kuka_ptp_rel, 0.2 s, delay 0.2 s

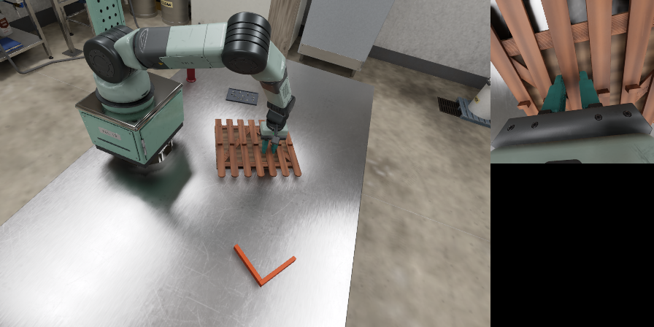R joints 0 67 37 101 114 -37 140, 428 188 25, 0 0 -100, -89 -46 0, 27. Camera 527 -560 773, -16 64 -75, 92 37 12

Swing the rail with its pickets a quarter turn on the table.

GRIP(41.7)
